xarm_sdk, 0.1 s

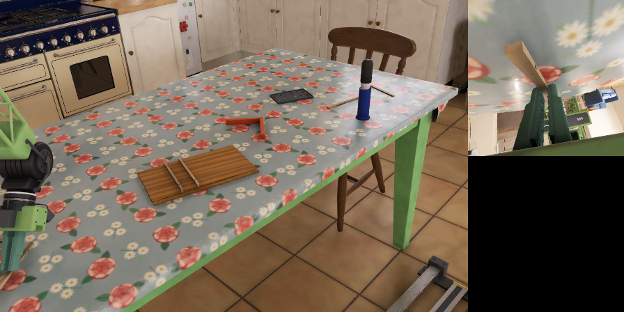R 671 126 21, -68 -13 -72, 19 -98 1, 8. Base. Camera 230 -563 633, 81 30 -50, 31 -95 -7
arm.set_servo_cartesian([671.4, 125.7, 21.0, 179.5, 43.9, 10.4])
arm.set_gripper_position(66)
base.move(0.0, 0.0, 0.0)

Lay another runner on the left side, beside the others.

arm.set_servo_cartesian([688.0, 124.0, 40.1, 176.7, 39.5, 6.2])
arm.set_gripper_position(0)
